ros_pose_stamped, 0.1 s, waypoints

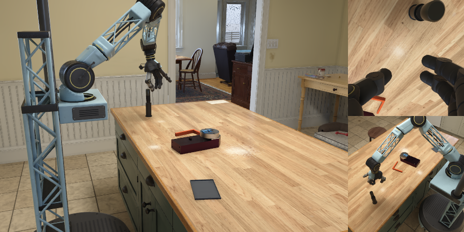R 572 483 985, 16 -8 -98, 81 59 8, 49, tips 0 -37 176, 30 35 178, 0 35 178, -30 124 157. Camera -14 -1526 1362, 32 91 -26, 94 -33 0
pose: {position: {x: 0.5724, y: 0.4835, z: 0.9845}, orientation: {x: 0.454, y: 0.887, z: -0.001, w: 0.088}}
gripper: {position: 0.0495}
thumb: {thumb_x: 0.0000, thumb_y: -0.0375, thumb_z: 0.1756}
index: {index_x: 0.0303, index_y: 0.0352, index_z: 0.1779}
middle: {middle_x: 0.0000, middle_y: 0.0353, middle_z: 0.1782}
ring: {ring_x: -0.0303, ring_y: 0.1243, ring_z: 0.1574}

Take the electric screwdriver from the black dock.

pose: {position: {x: 0.5570, y: 0.5775, z: 0.9880}, orientation: {x: 0.368, y: 0.929, z: 0.021, w: -0.007}}
gripper: {position: 0.0503}
thumb: {thumb_x: 0.0000, thumb_y: -0.0380, thumb_z: 0.1757}
index: {index_x: 0.0303, index_y: 0.0351, index_z: 0.1777}
middle: {middle_x: 0.0000, middle_y: 0.0355, middle_z: 0.1778}
ring: {ring_x: -0.0303, ring_y: 0.1247, ring_z: 0.1573}
